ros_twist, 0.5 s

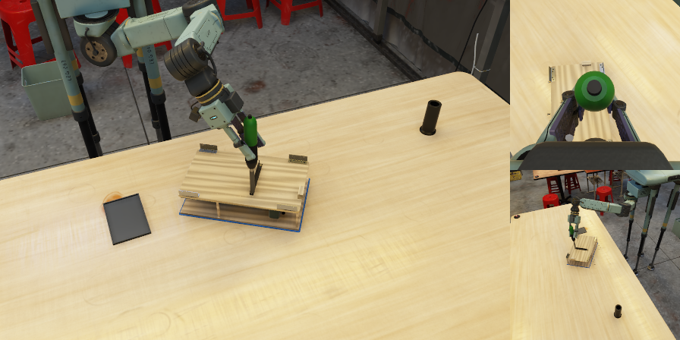R 846 253 980, 33 43 -84, 79 -61 0, 30. Base. Camera 1669 -11 1713, -69 23 -68, 34 94 -3

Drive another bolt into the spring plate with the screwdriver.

twist: {linear: {x: -0.001, y: 0.001, z: -0.003}, angular: {x: 0.00, y: 0.00, z: 0.00}}
gripper: {position: 0.001}
cmd_vel: {linear: {x: 0.000, y: 0.000}, angular: {z: 0.000}}
